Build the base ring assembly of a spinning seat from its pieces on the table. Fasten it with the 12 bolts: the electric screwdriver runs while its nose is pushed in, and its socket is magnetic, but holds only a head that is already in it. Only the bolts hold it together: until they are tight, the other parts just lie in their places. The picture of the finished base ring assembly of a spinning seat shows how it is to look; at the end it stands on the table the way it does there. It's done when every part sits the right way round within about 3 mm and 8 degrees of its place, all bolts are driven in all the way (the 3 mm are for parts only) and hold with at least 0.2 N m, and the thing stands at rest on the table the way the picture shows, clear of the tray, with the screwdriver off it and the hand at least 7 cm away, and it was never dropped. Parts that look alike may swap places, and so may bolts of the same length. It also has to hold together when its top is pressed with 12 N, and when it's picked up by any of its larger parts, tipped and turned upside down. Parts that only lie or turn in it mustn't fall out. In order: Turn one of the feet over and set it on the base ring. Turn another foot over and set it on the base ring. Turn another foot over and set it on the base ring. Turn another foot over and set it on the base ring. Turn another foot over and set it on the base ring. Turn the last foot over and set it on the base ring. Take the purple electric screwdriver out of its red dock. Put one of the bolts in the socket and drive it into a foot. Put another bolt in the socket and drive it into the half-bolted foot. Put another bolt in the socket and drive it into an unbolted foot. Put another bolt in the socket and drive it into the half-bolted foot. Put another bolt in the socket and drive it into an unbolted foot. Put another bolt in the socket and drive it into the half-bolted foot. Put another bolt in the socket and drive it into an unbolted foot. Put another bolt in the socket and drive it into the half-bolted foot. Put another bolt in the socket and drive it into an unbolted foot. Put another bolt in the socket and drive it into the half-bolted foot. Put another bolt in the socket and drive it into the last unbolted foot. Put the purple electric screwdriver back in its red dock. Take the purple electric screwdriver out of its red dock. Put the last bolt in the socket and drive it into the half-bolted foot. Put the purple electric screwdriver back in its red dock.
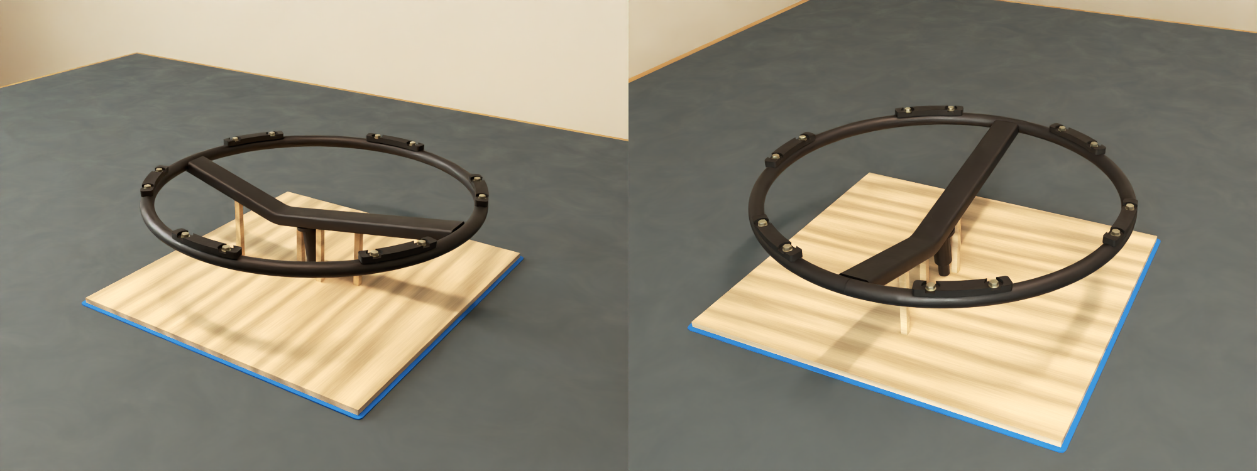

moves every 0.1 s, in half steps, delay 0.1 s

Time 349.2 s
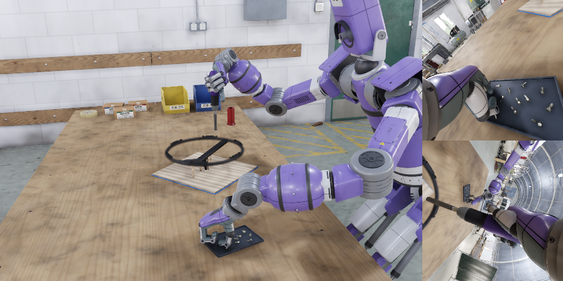C519 R488577615422534448556501417000t565596579i521545590m505538582r489533572e564604674 L498662497500600500591500458002t517466606i518440607m506457574r491460566e592601475

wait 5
L500502500
L501504498
L501504498
L498504499
L500504500
hold
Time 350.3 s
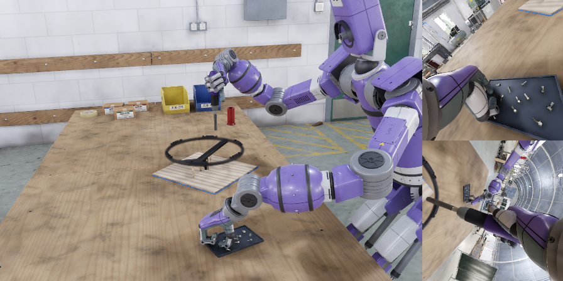C519 R488577615422534448556501417000t565596579i521545590m505538582r489533572e564604674 L498663496500600500591500458002t517466606i518441607m506457574r491460566e592601475

L500500500t500501500i500499501
hold
L500500500
Li499499501
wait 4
L501502498
hold
Lt500496500i500504500
Lt500495500i501505500
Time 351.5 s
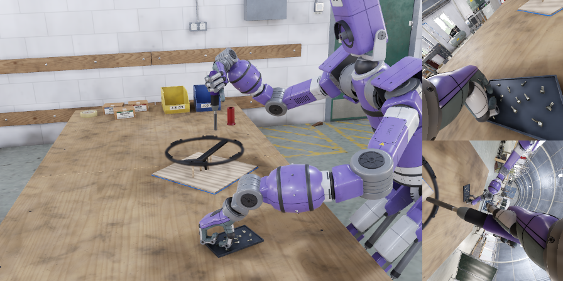C519 R488577615422534448556501417000t565596579i521545590m505538582r489533572e564604674 L499663496500600500591500458003t517466606i518440608m506457574r491460566e592601475

Li501505500
Li500505500
Lt500499500i500505500
Lt500499500
Lt500497500
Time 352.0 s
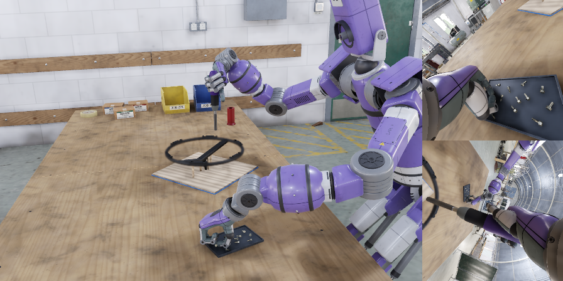C519 R488577615422534448556501417000t565596579i521545590m505538582r489533572e564604674 L499663496500600500591500458000t517462606i519447608m506457574r491460566e592601475

Lt500500499i500501499
Lt501497498i501503498m500500497r499500498
Lt501497497i501504497r499500497
Lm500500497
Lm500500497r500500497
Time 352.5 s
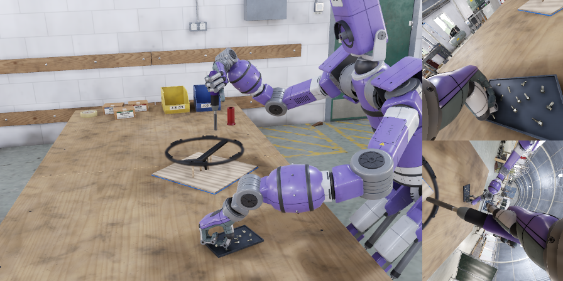C519 R488577615422534448556501417000t565596579i521545590m505538582r489533572e564604674 L499663496500600500591500458000t518461606i519448607m506457572r490460564e592601475

Lm500500497r500500497
Lt500496499m500500497
L500500500m500500497r500499497
Lt500495498i501505498m500500497
L500496500t501492496i502509495m500500497r500499497
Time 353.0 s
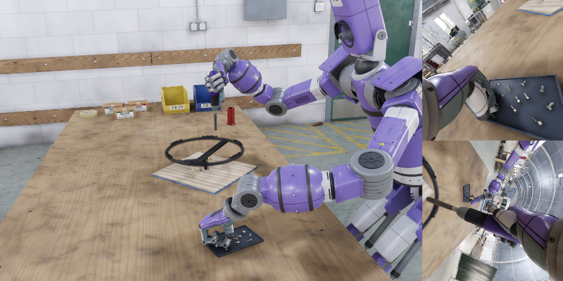C519 R488577615422534448556501417000t565596579i521545590m505538582r489533572e564604674 L499663496500600500591500458000t518461606i519448607m507456567r490459559e592601475

L502490501t501489494i502511493r500499498
L500486500m500499498r500499498
L497486500t501488493i502512492m500499498
L499486502r500499499
L502488501i502512492
